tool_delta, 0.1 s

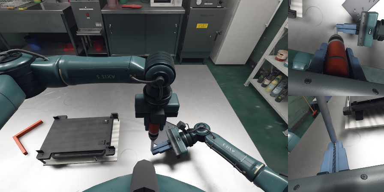R 43 552 251, -93 27 -25, -26 0 97, 2. L 32 370 247, 0 100 0, 100 0 3, 34. Base. Head 0 44. Camera 1384, 0 69 72, 100 0 0

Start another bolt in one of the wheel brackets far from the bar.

R502500500500503500502 L500500504500500500490 B500500500
